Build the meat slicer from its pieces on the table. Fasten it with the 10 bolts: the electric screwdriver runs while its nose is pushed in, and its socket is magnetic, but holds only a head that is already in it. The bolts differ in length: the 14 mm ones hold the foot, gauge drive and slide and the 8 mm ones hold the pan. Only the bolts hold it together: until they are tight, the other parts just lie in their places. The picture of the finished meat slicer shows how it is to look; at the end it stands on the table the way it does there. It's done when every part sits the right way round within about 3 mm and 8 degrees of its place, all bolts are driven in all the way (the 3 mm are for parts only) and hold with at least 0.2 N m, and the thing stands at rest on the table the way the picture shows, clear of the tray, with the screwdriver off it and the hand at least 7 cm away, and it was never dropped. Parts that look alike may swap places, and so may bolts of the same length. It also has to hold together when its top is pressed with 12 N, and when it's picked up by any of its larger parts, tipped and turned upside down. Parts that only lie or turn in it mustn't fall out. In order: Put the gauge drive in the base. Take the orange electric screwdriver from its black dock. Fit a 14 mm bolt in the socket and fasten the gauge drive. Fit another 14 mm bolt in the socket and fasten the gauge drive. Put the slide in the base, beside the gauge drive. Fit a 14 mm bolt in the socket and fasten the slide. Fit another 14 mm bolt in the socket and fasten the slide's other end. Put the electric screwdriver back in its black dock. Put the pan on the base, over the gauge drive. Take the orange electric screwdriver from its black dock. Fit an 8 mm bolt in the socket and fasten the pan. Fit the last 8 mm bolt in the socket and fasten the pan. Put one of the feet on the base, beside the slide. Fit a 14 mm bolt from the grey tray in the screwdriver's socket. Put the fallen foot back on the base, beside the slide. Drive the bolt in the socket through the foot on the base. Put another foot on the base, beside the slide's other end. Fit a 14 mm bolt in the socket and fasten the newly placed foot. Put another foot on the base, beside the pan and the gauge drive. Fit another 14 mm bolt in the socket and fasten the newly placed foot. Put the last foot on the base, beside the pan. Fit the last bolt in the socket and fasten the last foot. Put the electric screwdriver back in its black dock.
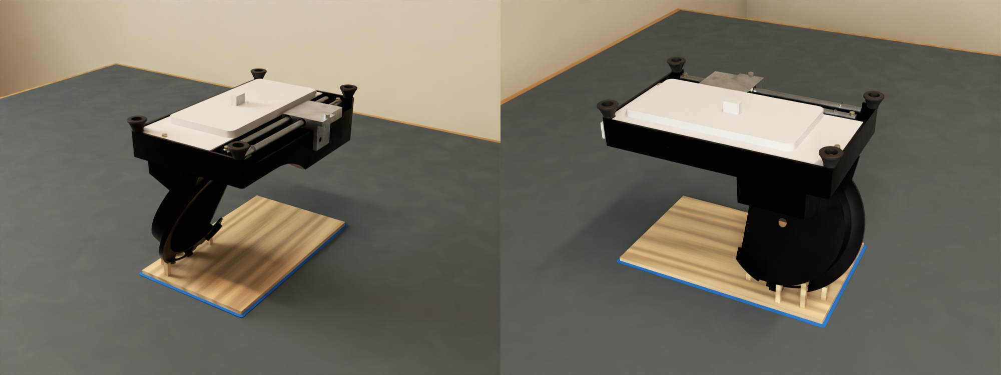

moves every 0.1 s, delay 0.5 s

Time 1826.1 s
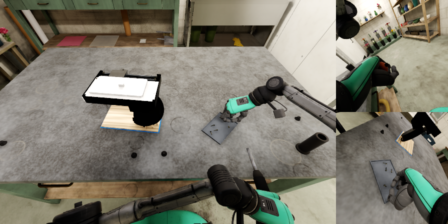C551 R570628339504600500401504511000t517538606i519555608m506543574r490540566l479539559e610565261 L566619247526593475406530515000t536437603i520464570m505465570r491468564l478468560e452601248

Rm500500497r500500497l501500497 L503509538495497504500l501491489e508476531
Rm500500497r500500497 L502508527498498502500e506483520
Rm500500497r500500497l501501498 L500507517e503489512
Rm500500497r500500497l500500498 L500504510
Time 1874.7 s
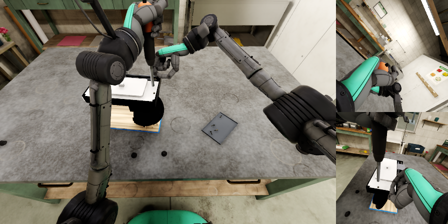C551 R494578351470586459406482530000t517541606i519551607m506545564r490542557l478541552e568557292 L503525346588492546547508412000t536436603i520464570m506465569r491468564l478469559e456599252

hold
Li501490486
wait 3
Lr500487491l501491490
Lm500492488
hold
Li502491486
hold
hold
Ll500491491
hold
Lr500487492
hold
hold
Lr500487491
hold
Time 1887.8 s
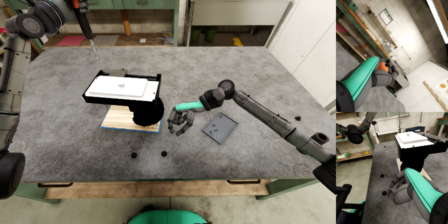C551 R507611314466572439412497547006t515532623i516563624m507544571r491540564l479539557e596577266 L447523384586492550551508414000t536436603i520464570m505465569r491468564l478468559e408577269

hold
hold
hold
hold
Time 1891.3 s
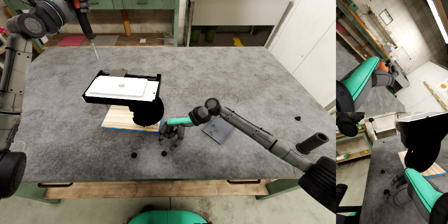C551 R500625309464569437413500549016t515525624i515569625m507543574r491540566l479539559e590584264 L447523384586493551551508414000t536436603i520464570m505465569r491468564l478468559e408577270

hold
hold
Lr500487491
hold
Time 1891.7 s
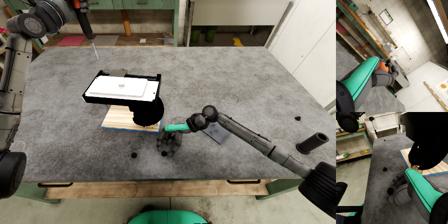C551 R498629306464569438413499549016t515525624i515569625m507543574r491540566l479539559e590585262 L447523384586493551551508414000t536436603i520464570m505465569r491468564l478468559e408577270

hold
hold
hold
Lm501492488
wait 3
Li502491486
R500500500 Lm500492488r500487491
hold
hold
Rt500503500i500497500
Rt500505500i500495500
hold
Rt500504500i501495500
Rt500503500i501495500
Rt500503500i501495500
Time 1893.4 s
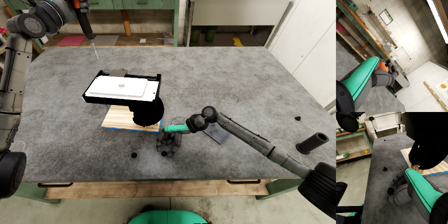C551 R497629305464569437413499549016t515525624i515569625m507543574r491540566l479539559e590585262 L447523384586493551551508414000t536436603i520464570m506465569r491468564l478468559e408577270

Rt500503500i500495500
Rt500504500i500495500
Rt500499500i500499500
Rt500504499i501495498m500500499r500500499l500500499 Lm499492488
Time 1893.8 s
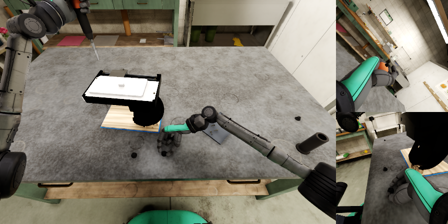C551 R497629305464569437413499549008t515530624i515563625m507543574r491540566l479539559e590585262 L447523384586493551551508414000t536436603i520464570m506465569r491468564l478468559e408577270

Rt500507498i501493497m500500497r500500497l500500497
hold
Rt501508498i501494498m500500497r500500497l501500497
Rm500500497r499500497l501501498
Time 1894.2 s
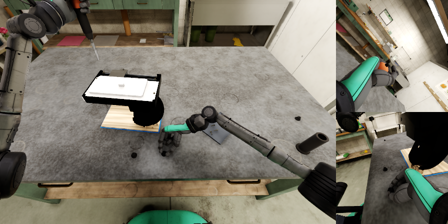C551 R497629305464569437413499549004t515533625i516559626m507543574r491540566l479539559e590585262 L447523384586493551551508414000t536436603i520464570m506465569r491468564l478468559e408577270

Rm500500497l501501498
Rt500507498m500500497r500500497l500500498 Lr501487491
Rm500500497l500500498 Lm500492489
Rm500500497r500501498
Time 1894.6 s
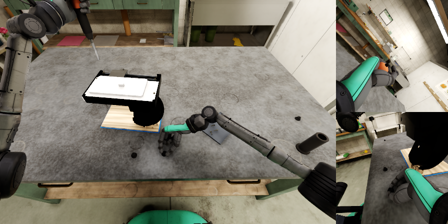C551 R497629305464569437413499549003t515533624i516558625m507544572r491540563l479539557e590585262 L447523384586493551551508414000t536436603i520464570m505465569r491468564l478468559e408577270

Rm500500497l500501499 Lr500487491
Rm500501498r500501499l500501499 Ll501491490
Rr500501499
Lm501492488
R500499500500500499500r499501499
R500497500
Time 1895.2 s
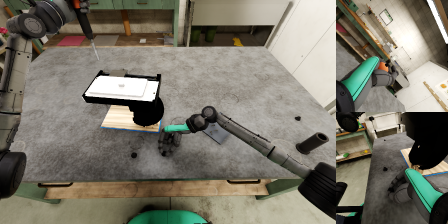C551 R497629305464569437413499549003t515533624i516558625m507544566r490541559l479540553e590585262 L447523384586493551551508414000t536436603i520464570m505465570r491468564l478468559e408577270

R500495499504500498500 Lm500492488
R499494498509500495500
R498493496517500490500t501507498 Li501491485l500491491
R498494495525500486500
R497495493529500484500
R496496492531500483500
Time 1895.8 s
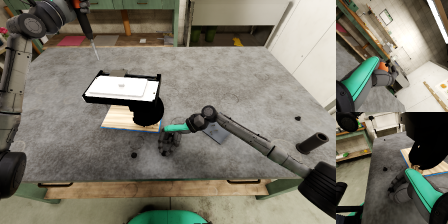C551 R497629305465570437413500549003t515533624i516558625m507545565r490542558l478541552e590585262 L447523384586493551551508414000t536436603i520464570m506465570r491468564l478468560e408577270

R496497493533500482500 Lr499487491
R496498493533500482500
R496500493533500482500 Ll499492490
R497502494533500482500 Li502491485
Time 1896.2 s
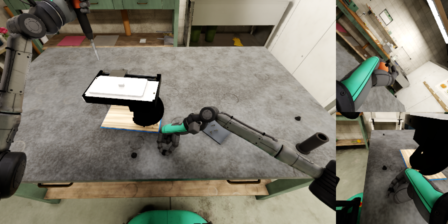C551 R497627305476587456413501549003t515533624i516558625m507545565r490542557l478541552e595582262 L447523384586493551551508414000t536436603i520464570m506465570r491468564l478468560e408577270

R497504494532500482500
R497505494531500482500e479516496
R497506495527500484500 Lm499492488
R498506496521500488500
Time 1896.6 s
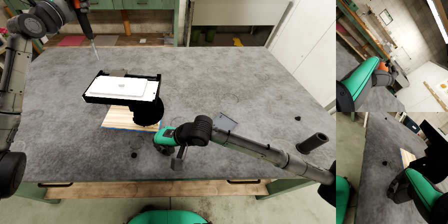C551 R497627304501600501413501549003t515534624i516558625m507545565r490542557l478541552e596581261 L447523384586493551551508414000t536436603i520464570m506465570r491468564l478468560e408577270

R499506497513500492500
R500504499
Rt500503499i500497499 Ll500491490
Rt500499500i500501500
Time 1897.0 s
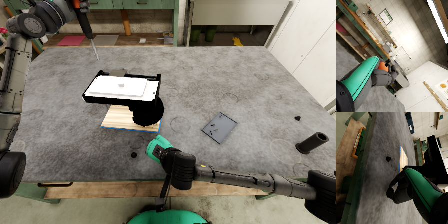C551 R496627303526585546413500550003t515534624i516558625m507545565r490542557l478541552e589588259 L447523384586493551551508414000t536436603i520464570m506465570r491468564l478468560e408577270

R501500500501500500500 Lm500492488r500487491l501491490
Rt500499500i500502500
Rt500498500i500502500
R500500500t500497500i499503500
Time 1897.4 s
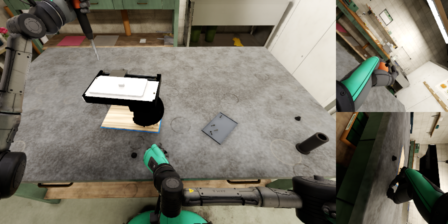C551 R496629303536570562413500550003t515534624i516558625m507545565r490542557l478541552e585591258 L447523384586493551551508414000t536436603i520464570m505465570r491468564l478468560e408577270

Rt500493500i499508500m500499503r500500502l500499502
Rm500499505r500500504l500500503 Lm501492487
Rm499501504r500499503l500499503
Rm499501504r500500502 Ll500492490
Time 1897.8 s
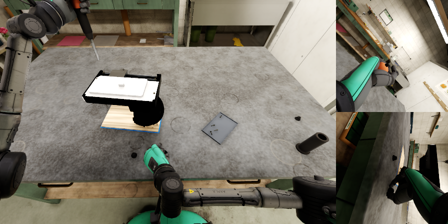C551 R496629303536569563413500550005t515532624i516560625m507545565r490542557l478541552e585591258 L447523384586493551551508414000t536436603i520464570m505465570r491468564l478468560e408577270

R500497499r500500502l500500502
R501493499r500500502l500500502
R501488500498500501500m500500502r500500502
R501484502494500503500i500501500r500500502l501500502
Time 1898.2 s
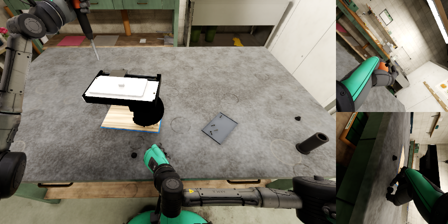C551 R496629303536569562413500550014t515526624i515567625m507544567r490542560l478540554e585591258 L447523384586493551551508414000t536436603i520464570m505465570r491468564l478468560e408577270

R502484504487500507500m500500502r500500502
R504487507478500512500t500499500e515486508 Lm500492488
R506491509471500516500r500499501l500499501
R506495510467500518500m500499501
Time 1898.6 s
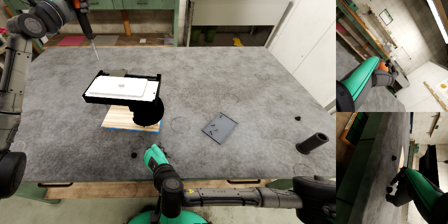C551 R496628303536569563413500550017t515525624i515569625m506545571r490542562l478540557e585591258 L447523384586493551551508414000t536436603i520464570m506465569r491468564l478468559e408577270

R507497511465500520500t500499500r500499501
R507497512464500521500t500499500i500501500
R507497513464500521500t500499500
R507499513464501520500
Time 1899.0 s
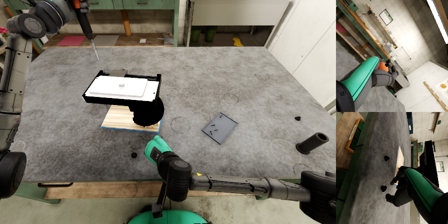C551 R497622304528583548413501550018t515525624i515570625m506544573r490542565l479540559e589587260 L447523384586492551551508414000t536436603i520464570m506465569r491468564l478468559e408577270

R507500512465501519500t500499500
R506501511467500519500 Lm499492488
R505501508473500516500 Lr501487490
R503500506481501512500
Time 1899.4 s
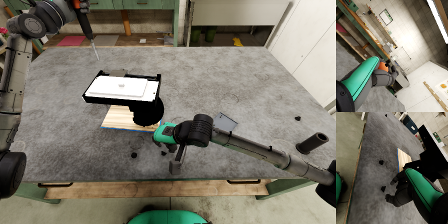C551 R498622306501600500413501549018t515523624i515570625m506543574r490540566l478539559e597580262 L447523384586493551551508414000t536436603i520464570m506465569r491468564l478468559e408577270

R501499503489501506500
R501500500495500502500 Lr500487491
hold
R500500499
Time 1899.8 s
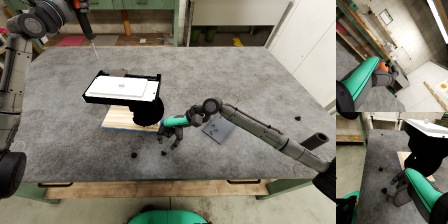C551 R500621310474584452413501549019t515523624i515571625m506543574r490540566l478539559e595580264 L447523384586493551551508414000t536436603i520464570m505465569r491468564l478468559e408577270

Lm500492488
hold
hold
hold
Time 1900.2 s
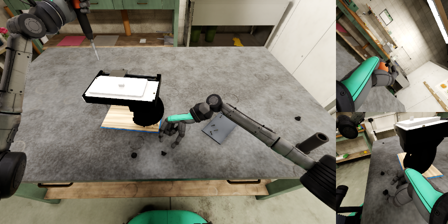C551 R501620311464569437413500549020t515523624i515571625m506543574r490540566l478539559e591582265 L447523384586493551551508414000t536436603i520464570m505465569r491468563l478468559e408577270

hold
hold
hold
hold
Lm501492488
hold
hold
Lr499487491
hold
hold
Lm500492488
hold
hold
Ll501491490
hold
hold
hold
Lm499492488
hold
Lr500487491
hold
hold
Li501490486l500492490
Lm500492488
hold
hold
hold
hold
hold
hold
Lm501492488
hold
hold
hold
Li502491485r500487492
hold
hold
Lm500492488
hold
hold
hold
hold
hold
Lr500487491
hold
hold
Lm499492488
hold
hold
hold
hold
Lm500492488
Ll500491491
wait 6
Lm501492488
hold
Ll500492490
hold
hold
hold
Lm500492488
hold
hold
hold
Ll501492490
hold
hold
hold
hold
Lm499492488r501487491
hold
hold
hold
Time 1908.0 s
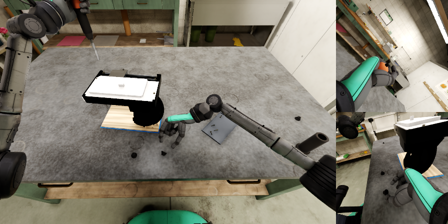C551 R501620311465569437413500549020t515523624i515571625m506543574r490540566l478539559e591582265 L447523384586493551551508414000t536436603i520464570m505465569r491468564l478468560e408577270

Lr500487491
Lm500492488
hold
hold
Ll500492491
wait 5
Lr499487491
hold
hold
hold
Lm501492488
hold
hold
hold
hold
Lm500492488
hold
hold
hold
Lr500487491l501492490
hold
hold
hold
hold
Ll499490490
Lm499492488
hold
hold
hold
Lm500492488
hold
R499502498501499499500
R498505496503498499500
R496510493505498498500
R494514490506497497500
R494513490505497497500
R495510491504498498500
R497508494 Lm501492488
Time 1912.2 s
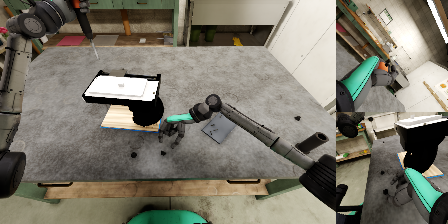C551 R500621310466570437412500548020t515523624i515571625m506543574r490540566l478539559e591582265 L447523384586493551551508414000t536436603i520464570m505465569r491468564l478468559e408577270

R498505496 Ll500490489
R499502497
hold
R500500500
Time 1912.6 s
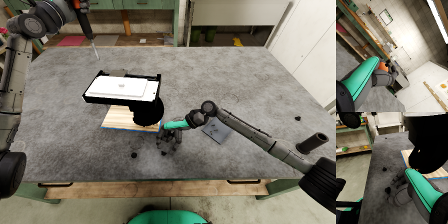C551 R498627307471576442411500545020t515523624i515571625m506543574r490540566l478539559e590584264 L447523384586493551551508414000t536436603i520464570m505465569r491468564l478468559e408577270

Ri500499500 Lm500492488
Rt501504500i500495500
hold
Rt500504500
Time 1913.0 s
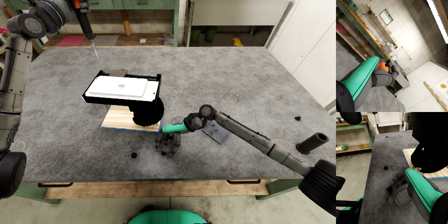C551 R497629306471577442411500545020t515523624i515571625m506543574r490540566l478539559e590584263 L447523384586493551551508414000t536436603i520464570m506465569r491468564l478468559e408577270

Rt500501500r500500499
Rt500501500i500498500m500500499l501500499
Rm500500498r500500498l501500498
Rt500501500 Lr501487491
Rt500501500i500498500
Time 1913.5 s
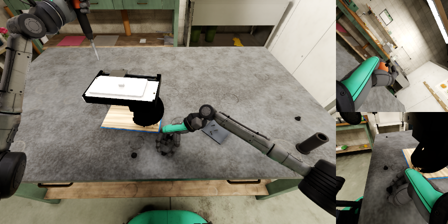C551 R497629306471577442410500545014t515526624i516567625m506543574r490540566l478539559e590584263 L447523384586493551551508414000t536436603i520464570m506465569r491468564l478468559e408577270

Rt500501500m500500499
Rt500502500 Lr500487491
Ri500498499
Rt500502500 Lm499492488
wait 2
Lm500492488l500490490
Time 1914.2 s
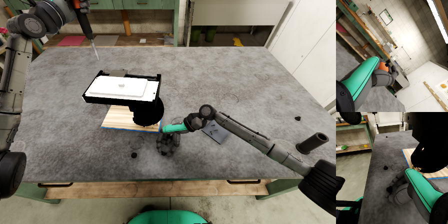C551 R497629306471577442410500545011t515528624i516564626m506543572r490540564l479539558e590584263 L447523384586493551551508414000t536436603i520464570m506465569r491468564l478468559e408577270

hold
hold
hold
hold
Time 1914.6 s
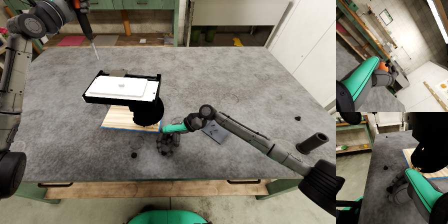C551 R497629306471577442411500545010t515528624i516563625m506543571r490540564l479539558e590584263 L447523384586493551551508414000t536436603i520464570m505465569r491468564l478468559e408577270

hold
Lr499487491
hold
hold
Li502490486
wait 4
R500498499
R500497499501500499500 Lr500487491
R500495498506500497500
R499494497511500495500 Lm501492488
R498494496519500491500
R498495494525500487500
R497495493529500486500 Lm500492488
R496497493531500485500
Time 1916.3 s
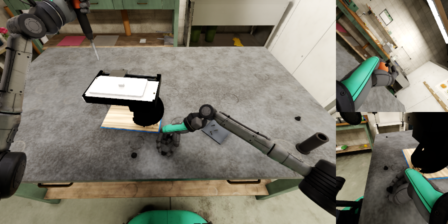C551 R497629305472577443411500545010t515528624i516563625m506543571r490540564l479539558e590584263 L447523384586493551551508414000t536436603i520464570m505465569r491468564l478468559e408577270

R496499493531500485500 Ll499490490
R496501493531500485500 Li501491485
R497503493530500485500
R498503494528500486500
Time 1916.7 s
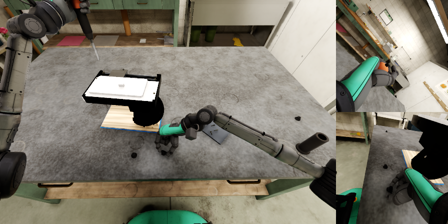C551 R497627305483592465411501545010t515528624i516563625m506543571r490540564l479539558e595581262 L447523384586493551551508414000t536436603i520464570m506465569r491468564l478468559e408577270

R498504495522500489500
R499505497515500493500
R499504498508500496500
R500503499
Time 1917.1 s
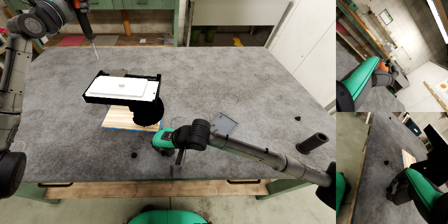C551 R496627304505599510411500545010t515528624i516563625m506543571r490540564l479539558e595582261 L447523384586493551551508414000t536436603i520464570m506465569r491468564l478468559e408577270

Rt500501500i500499500
Rt500499500i500501500 Ll500490490
Rt500498500i500502500
Rt500497500i500503500
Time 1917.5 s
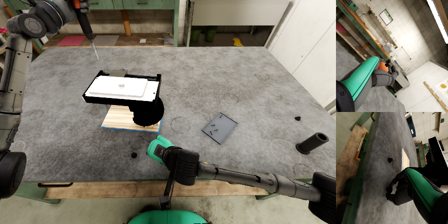C551 R496628303520589541411500545010t515528624i516563625m506543571r490540564l479539558e591587258 L447523384586493551551508414000t536436603i520464570m506465569r491468564l478468559e408577270

Rt500494500i499506500m500500501r500500501l500500501
Ri499506500m500500502
Rm500500502r500500502l500500502
Ri500503500m500500502 Li502491485
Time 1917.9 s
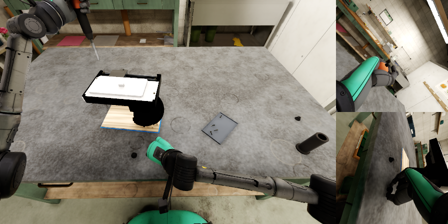C551 R496629303522588543411500545010t515529624i516563625m506543571r490540564l479539558e591588257 L447523384586493551551508414000t536436603i520464570m506465569r491468564l478468559e408577270

Lm499492488
R500499500
R500495500
R500489500499500500500 Lm500492488
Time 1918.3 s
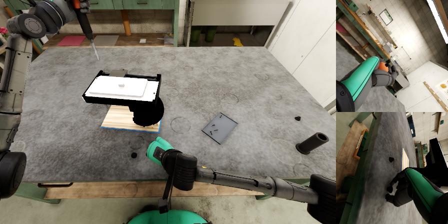C551 R496629303522588543411500545018t515523624i515569625m506543572r490540565l479539558e591588257 L447523384586493551551508414000t536436603i520464570m506465569r491468564l478468559e408577270

R501482501495500503500
R501479502488500506500
R502480503479500510500
R502483503473500513500
R502487503475500512500e510486509
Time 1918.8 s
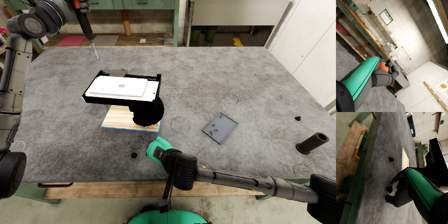C551 R496628303522588543411500545020t515522624i515572625m506543574r490540566l479539560e591588257 L447523384586493551551508414000t536436603i520464570m505465569r491468564l478468559e408577270

R502491503482500509500
R501495502491500505500
hold
hold
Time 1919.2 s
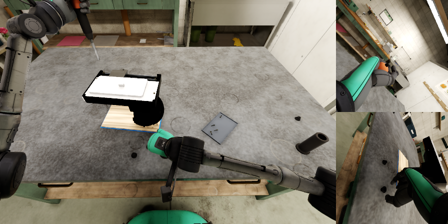C551 R496621303514595527411500545021t515522624i515572625m506543574r490540566l479539560e593584260 L447523384586493551551508414000t536436603i520464570m505465569r491468564l478468559e408577270

hold
Lm501492488
hold
Lr501487491
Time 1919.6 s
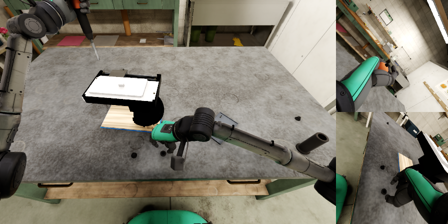C551 R496617303501600500411500545021t515522624i515572625m506543574r490540566l479539560e596580263 L447523384586493551551508414000t536436603i520464570m505465569r491468564l478468559e408577270

Lm500492488
hold
Lr500487491
hold
hold
hold
hold
hold
hold
hold
hold
Ll500490489
hold
Lr499487491
hold
hold
Lm499492488
hold
hold
Lm500492488l499490490
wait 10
Lr500487491
Lm501492488
Ll500490489
hold
hold
Lm500492488
hold
hold
hold
hold
hold
hold
hold
hold
hold
Ll500489490
hold
hold
hold
Lm499492488
hold
hold
Lm500492488r501487492
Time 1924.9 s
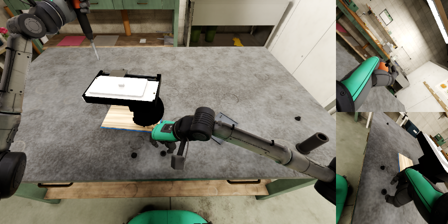C551 R496617303500600500411500545021t515522624i515572625m506543574r490540566l479539560e596580263 L447523384586493551551508414000t536436603i520464570m505465569r491468564l478468560e408577270

hold
Ll499490490
Lr500487491
hold
hold
hold
hold
Ll500490489
Li501490486
hold
hold
hold
hold
Lr499487491
Lm501492488
Li502491485
hold
Lm500492488
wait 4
Ll499490490
hold
hold
Rt500499500i500501501m500500501
Rt500493501i501509502m499501506
Rt500481502i502520502m498510530
Rt500475500i506527499m498538547 Lr500487491
Rt500475497i506520498m500553541 Ll500490489
Rt500483497i506513497m502549519
Rm502528503
Rm501513499
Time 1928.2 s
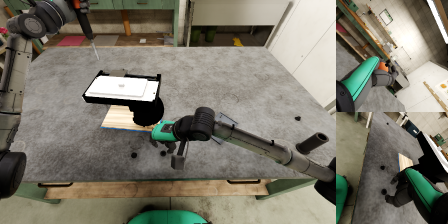C551 R496617303500600500411500545024t515520625i516575626m506543576r490540566l479539560e596580263 L447523384586493551551508414000t536436603i520464570m506465570r491468564l478468559e408577270

hold
hold
hold
hold
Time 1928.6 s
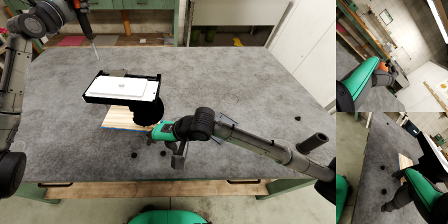C551 R496617303500600500411500545092t515491624i522603625m505593626r490540566l479539560e596580263 L447523384586493551551508414000t536436603i520464570m506465569r491468564l478468559e408577270

Lm499492488
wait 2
Lm500492488
hold
Rt500502500i500496501m500498500
R500500500500503500500t500505501i500494501m500495500
R500500500500507500500t500507501i500493501m500493500
R500499499500513500500t500509501i500494500m500489500
R501500499500519500500t500508500i500493500m500494500
R501500500500524500500t500511500i500490500m500491500
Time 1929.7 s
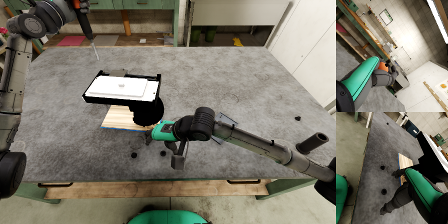C551 R496617303500600500411500545096t515488623i524605624m506606625r490540566l479539560e596580263 L447523384586493551551508414000t536436603i520464570m505465569r491468564l478468559e408577270

R500500499500526500500t500506500i500493500
R500500499501527500500t500506500i500494500m500489500
R499500500501527500500t500507500i500493500m500494500
R499500500500528499500t500512500i500489500m500491500 Lm501492488
